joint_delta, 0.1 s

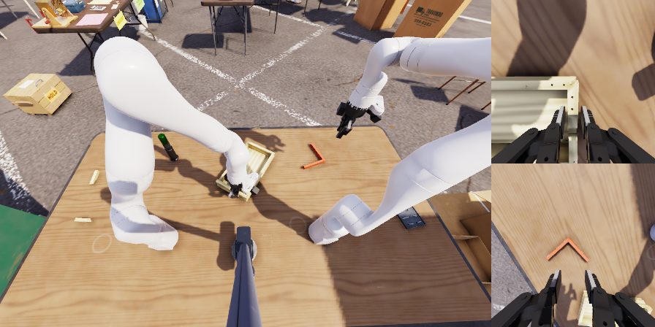R joints -60 22 -60 101 20 69 61, 420 -428 1021, 0 0 -100, -92 39 0, 36. L joints 57 29 -4 121 5 30 58, 238 20 833, 0 0 -100, -84 54 0, 24. Camera -90 -2 1573, 54 -2 -84, -3 -100 0

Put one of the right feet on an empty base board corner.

L499496499500500503500504
